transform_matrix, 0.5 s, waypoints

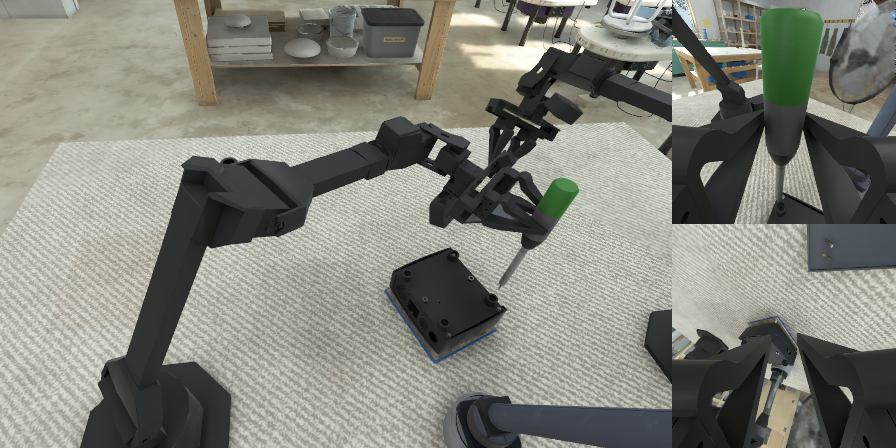R 436 -169 175, -41 41 -82, -14 -91 -39, 24. L 188 -82 266, -74 -65 -17, -66 75 0, 32. Camera -121 261 625, 67 -13 -73, -14 -99 5
right matrix: 0.903 -0.144 -0.405 0.436 0.041 -0.910 0.413 -0.169 -0.428 -0.389 -0.816 0.175; gripper: 0.024
left matrix: -0.131 -0.664 -0.736 0.188 -0.114 0.748 -0.654 -0.082 0.985 -0.001 -0.173 0.266; gripper: 0.032

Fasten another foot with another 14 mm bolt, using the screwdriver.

right matrix: 0.928 0.336 -0.159 0.459 0.360 -0.920 0.153 -0.174 -0.094 -0.199 -0.975 0.091
left matrix: -0.135 -0.645 -0.752 0.183 -0.113 0.764 -0.635 -0.082 0.984 -0.001 -0.176 0.252; gripper: 0.027
